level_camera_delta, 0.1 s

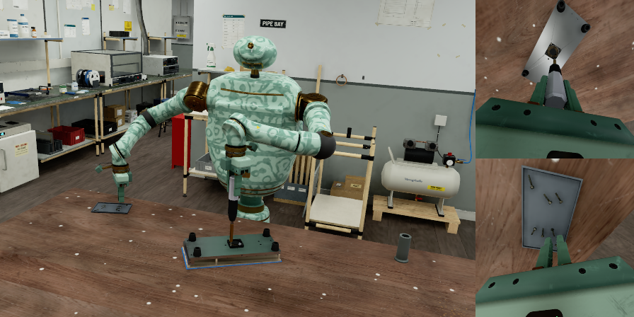R -453 716 1711, 0 100 0, -41 0 91, 10. L 14 508 1329, 1 100 0, 55 -1 -83, 29. Base. Camera 1515, 2 29 96, 100 -5 0

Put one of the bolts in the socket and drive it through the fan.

R500500500 L500499500500500500490 B500500500
